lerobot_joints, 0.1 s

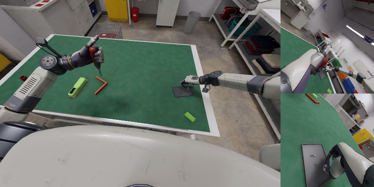R joints 84 47 -128 72 -15 28 86, 586 -276 27, 5 7 -100, 46 88 9, 0, tips 18 40 105, 19 53 107, 6 45 64, -10 43 57, -22 42 51. L joints -7 60 9 116 139 -44 19, 444 226 371, -16 -99 0, -99 16 0, 0, tips 67 -95 78, 22 -42 85, 5 -37 79, -11 -35 75, -29 -49 79. Torso joints 720. Base. Head 9 60. Camera 116 10 654, 49 7 -87, 15 -99 0
{"right_j1.pos": 83.9, "right_j2.pos": 47.1, "right_j3.pos": -128.2, "right_j4.pos": 72.1, "right_j5.pos": -15.3, "right_j6.pos": 28.3, "right_j7.pos": 86.5, "right_grip.pos": 0, "right_thumb_x.pos": 17.7, "right_thumb_y.pos": 39.9, "right_thumb_z.pos": 105.5, "right_index_x.pos": 19.0, "right_index_y.pos": 52.5, "right_index_z.pos": 107.4, "right_middle_x.pos": 6.4, "right_middle_y.pos": 44.7, "right_middle_z.pos": 63.7, "right_ring_x.pos": -9.8, "right_ring_y.pos": 42.9, "right_ring_z.pos": 56.7, "right_little_x.pos": -21.7, "right_little_y.pos": 42.0, "right_little_z.pos": 51.2, "left_j1.pos": -6.9, "left_j2.pos": 59.9, "left_j3.pos": 8.6, "left_j4.pos": 116.5, "left_j5.pos": 139.1, "left_j6.pos": -44.4, "left_j7.pos": 19.0, "left_grip.pos": 0, "left_thumb_x.pos": 67.4, "left_thumb_y.pos": -95.1, "left_thumb_z.pos": 78.5, "left_index_x.pos": 21.5, "left_index_y.pos": -41.8, "left_index_z.pos": 85.1, "left_middle_x.pos": 4.7, "left_middle_y.pos": -36.8, "left_middle_z.pos": 79.1, "left_ring_x.pos": -11.3, "left_ring_y.pos": -34.9, "left_ring_z.pos": 74.9, "left_little_x.pos": -29.5, "left_little_y.pos": -49.2, "left_little_z.pos": 79.3, "t1.pos": 719.8, "forward.pos": 0.0, "left.pos": 0.0, "turn_left.pos": 0.0, "pan.pos": 8.6, "tilt.pos": 60.0}

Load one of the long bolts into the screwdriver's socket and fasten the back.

{"right_j1.pos": 83.9, "right_j2.pos": 47.1, "right_j3.pos": -128.2, "right_j4.pos": 72.1, "right_j5.pos": -15.3, "right_j6.pos": 28.3, "right_j7.pos": 86.4, "right_grip.pos": 0, "right_thumb_x.pos": 18.5, "right_thumb_y.pos": 46.5, "right_thumb_z.pos": 101.8, "right_index_x.pos": 20.3, "right_index_y.pos": 46.3, "right_index_z.pos": 103.7, "right_middle_x.pos": 6.3, "right_middle_y.pos": 45.4, "right_middle_z.pos": 62.7, "right_ring_x.pos": -9.8, "right_ring_y.pos": 43.4, "right_ring_z.pos": 55.7, "right_little_x.pos": -21.4, "right_little_y.pos": 41.9, "right_little_z.pos": 51.5, "left_j1.pos": -7.0, "left_j2.pos": 60.2, "left_j3.pos": 8.7, "left_j4.pos": 116.6, "left_j5.pos": 139.0, "left_j6.pos": -44.3, "left_j7.pos": 19.1, "left_grip.pos": 0, "left_thumb_x.pos": 64.2, "left_thumb_y.pos": -95.9, "left_thumb_z.pos": 79.9, "left_index_x.pos": 21.5, "left_index_y.pos": -42.3, "left_index_z.pos": 78.6, "left_middle_x.pos": 5.0, "left_middle_y.pos": -38.1, "left_middle_z.pos": 73.3, "left_ring_x.pos": -11.3, "left_ring_y.pos": -35.2, "left_ring_z.pos": 71.2, "left_little_x.pos": -29.2, "left_little_y.pos": -49.4, "left_little_z.pos": 78.7, "t1.pos": 719.9, "forward.pos": 0.1, "left.pos": 0.2, "turn_left.pos": 0.0, "pan.pos": 8.5, "tilt.pos": 60.0}
